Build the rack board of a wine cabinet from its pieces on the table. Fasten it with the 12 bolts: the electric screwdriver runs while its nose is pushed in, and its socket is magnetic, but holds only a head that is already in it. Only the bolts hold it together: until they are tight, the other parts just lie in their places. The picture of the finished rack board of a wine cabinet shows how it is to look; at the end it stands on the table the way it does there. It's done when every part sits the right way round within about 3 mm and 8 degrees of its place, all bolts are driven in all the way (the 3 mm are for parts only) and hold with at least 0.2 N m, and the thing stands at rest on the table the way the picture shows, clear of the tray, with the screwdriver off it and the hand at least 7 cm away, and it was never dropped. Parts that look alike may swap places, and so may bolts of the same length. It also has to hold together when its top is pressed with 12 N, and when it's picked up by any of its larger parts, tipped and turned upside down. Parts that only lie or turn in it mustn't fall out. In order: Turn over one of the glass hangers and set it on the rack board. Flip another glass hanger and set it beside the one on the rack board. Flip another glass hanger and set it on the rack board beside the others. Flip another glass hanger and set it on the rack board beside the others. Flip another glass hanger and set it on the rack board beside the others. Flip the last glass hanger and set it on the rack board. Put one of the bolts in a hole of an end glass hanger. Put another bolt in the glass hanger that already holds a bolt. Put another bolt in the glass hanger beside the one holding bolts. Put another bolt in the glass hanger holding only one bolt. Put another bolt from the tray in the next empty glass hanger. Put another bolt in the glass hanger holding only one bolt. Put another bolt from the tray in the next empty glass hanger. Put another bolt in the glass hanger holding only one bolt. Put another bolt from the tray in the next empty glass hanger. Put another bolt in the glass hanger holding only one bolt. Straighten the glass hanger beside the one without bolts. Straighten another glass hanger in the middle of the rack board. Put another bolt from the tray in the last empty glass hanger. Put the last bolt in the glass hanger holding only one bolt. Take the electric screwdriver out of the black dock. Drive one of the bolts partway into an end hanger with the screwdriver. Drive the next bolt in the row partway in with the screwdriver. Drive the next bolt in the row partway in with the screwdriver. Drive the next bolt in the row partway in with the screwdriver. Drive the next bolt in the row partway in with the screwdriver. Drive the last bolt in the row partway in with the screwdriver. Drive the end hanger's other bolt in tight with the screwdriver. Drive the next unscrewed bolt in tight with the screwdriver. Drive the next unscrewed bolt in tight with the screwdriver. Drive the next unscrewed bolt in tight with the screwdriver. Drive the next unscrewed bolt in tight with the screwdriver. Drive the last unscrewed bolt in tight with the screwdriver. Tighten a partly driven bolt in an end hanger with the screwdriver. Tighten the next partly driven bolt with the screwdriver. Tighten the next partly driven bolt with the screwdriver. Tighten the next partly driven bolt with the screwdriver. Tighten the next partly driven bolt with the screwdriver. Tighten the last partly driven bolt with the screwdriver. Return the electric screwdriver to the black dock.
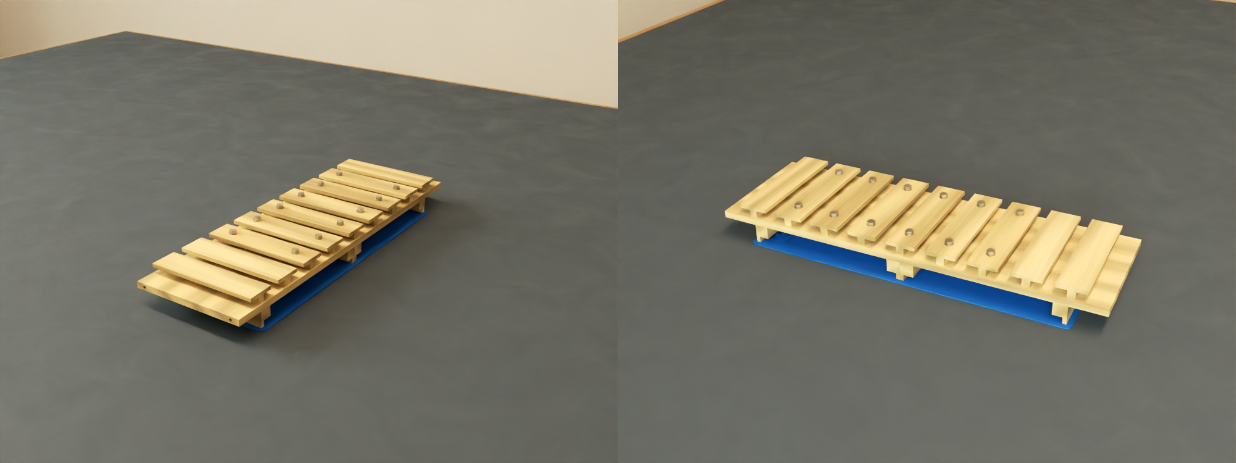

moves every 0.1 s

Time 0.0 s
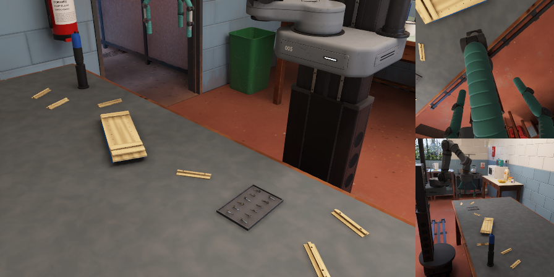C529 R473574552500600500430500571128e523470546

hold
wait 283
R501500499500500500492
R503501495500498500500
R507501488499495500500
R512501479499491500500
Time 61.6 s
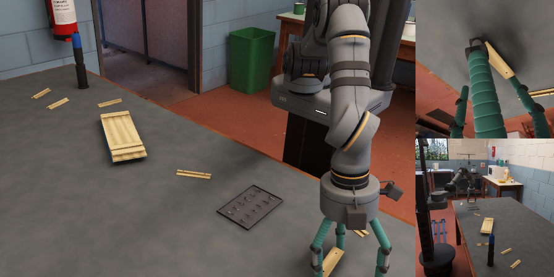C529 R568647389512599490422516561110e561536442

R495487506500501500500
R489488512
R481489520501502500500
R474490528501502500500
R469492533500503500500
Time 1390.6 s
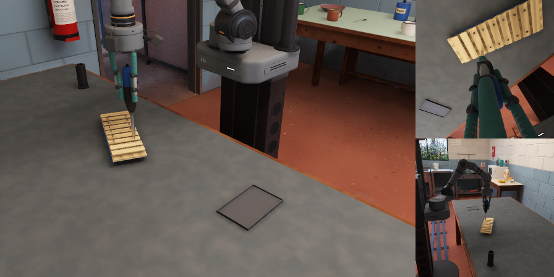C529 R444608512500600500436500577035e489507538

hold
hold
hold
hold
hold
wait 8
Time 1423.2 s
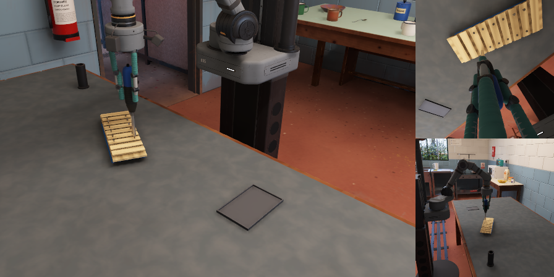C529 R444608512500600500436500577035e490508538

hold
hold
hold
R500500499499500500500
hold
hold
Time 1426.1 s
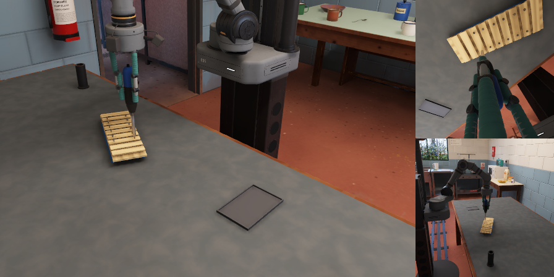C529 R444608512500600500436500577035e490508538

hold
hold
hold
hold
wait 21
R500500499
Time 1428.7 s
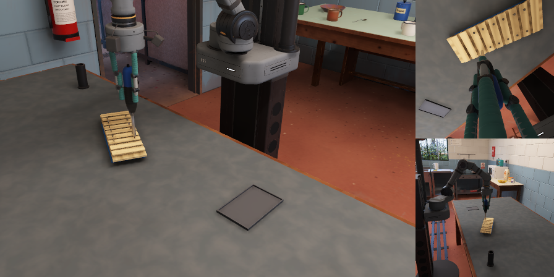C529 R444608512500600500436500577035e490508538

hold
R500500499
hold
hold
hold
hold
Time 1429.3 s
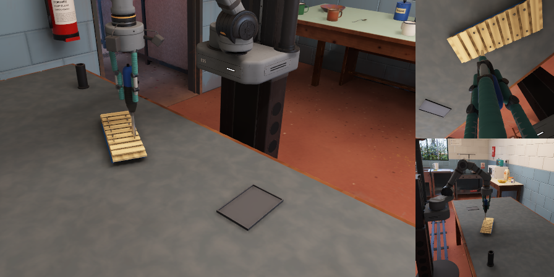C529 R444608512500600500436500577035e490508538

hold
hold
hold
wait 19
R500500499
hold
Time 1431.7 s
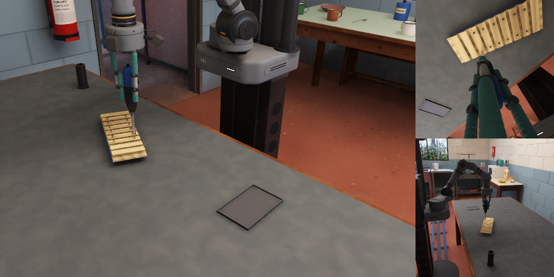C529 R444608512500600500436500577035e490508538

hold
hold
hold
hold
hold
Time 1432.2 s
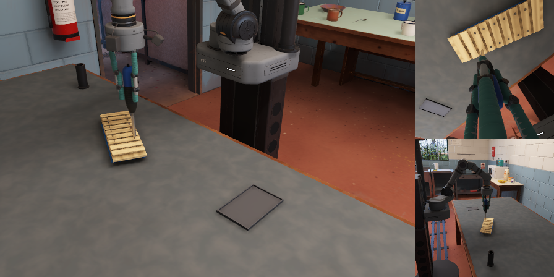C529 R444608511500600500436500577035e490508539

hold
hold
hold
hold
hold
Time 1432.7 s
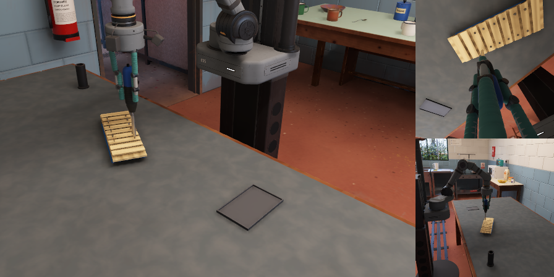C529 R444608511500600500436500577035e490508539

hold
hold
hold
hold
hold
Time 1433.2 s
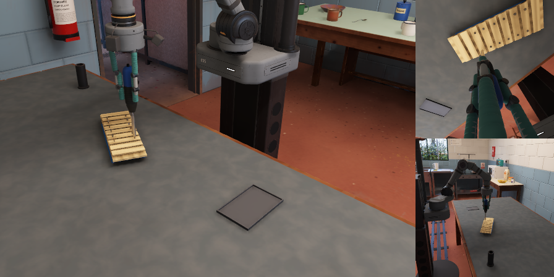C529 R444608511500600500436500577035e490508539

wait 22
R500500500
R500499501
hold
hold
hold
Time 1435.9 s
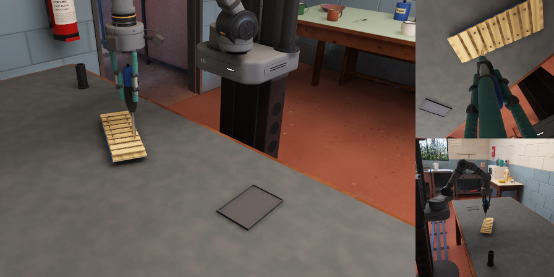C529 R444608512500600500436500577035e490508539

hold
hold
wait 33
R501500500
R501502500
R500503500
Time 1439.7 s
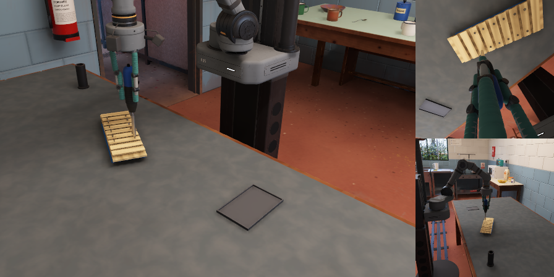C529 R445608512500600500436500577035e490508539

hold
hold
hold
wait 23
R500501500
R500500500
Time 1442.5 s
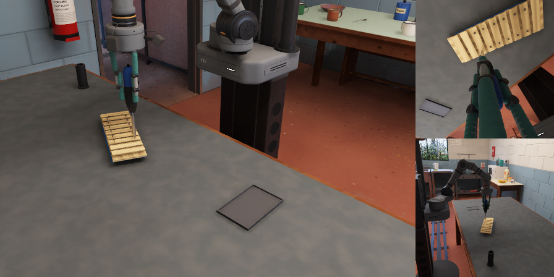C529 R444608512500600500436500577035e490508539

hold
hold
hold
hold
hold
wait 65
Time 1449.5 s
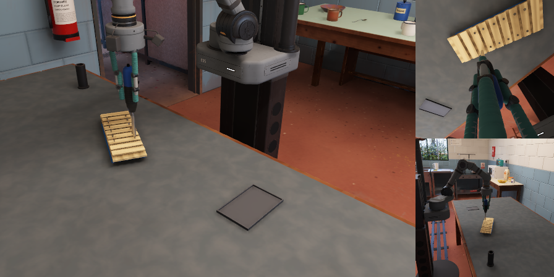C529 R444608512500600500436500577035e490508539

hold
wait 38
R500500500
R500496500
R500491500
R495492500
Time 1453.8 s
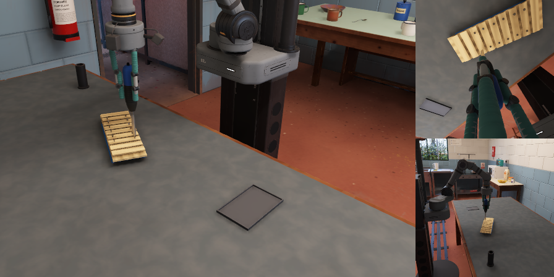C529 R444607512500600500436500577035e490507539

R491497501
R492500501
R497499500
hold
hold
